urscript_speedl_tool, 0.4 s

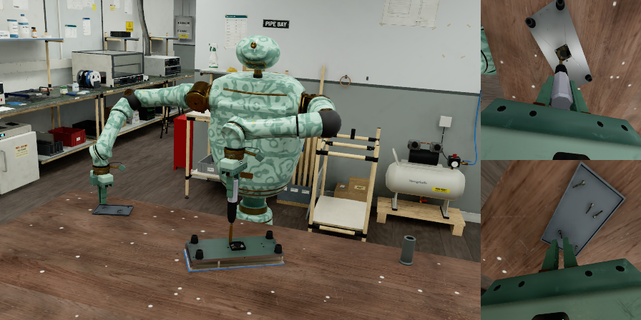R -533 715 1700, 0 100 0, 69 0 -72, 10. L 2 524 1370, 1 100 0, -44 0 -90, 29. Base. Camera 1515, 2 29 96, 100 -5 0

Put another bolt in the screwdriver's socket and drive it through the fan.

speedl(in_tool([0.000, 0.000, 0.000, 0.00, 0.00, 0.00]), a=5) # right
rq_move(231) # right
speedl(in_tool([0.001, 0.000, 0.001, 0.00, 0.00, 0.00]), a=5) # left
rq_move(210) # left
set_base([0.000, 0.000, 0.000])
